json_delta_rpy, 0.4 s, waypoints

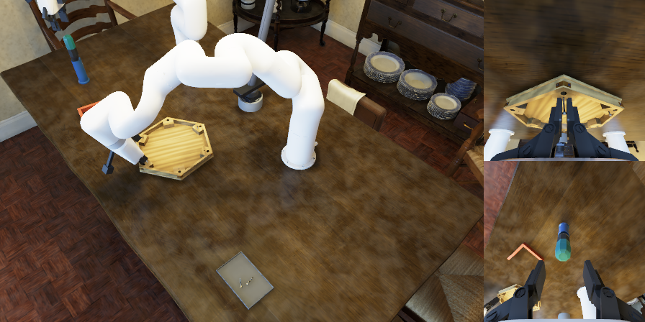R 451 -603 285, 1 0 -100, -80 -60 0, 56. L 520 8 68, -38 -3 -92, 8 -100 0, 6. Camera 828 887 1084, -42 -48 -77, -75 66 0

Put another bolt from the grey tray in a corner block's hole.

{"right": {"position": {"x": -0.1, "y": -0.1, "z": 0.0}}, "left": {"position": {"x": 0.9, "y": 0.8, "z": -1.0}, "rotation": {"roll": 0.0, "pitch": -0.1, "yaw": 0.0}, "grip": 0.00}}
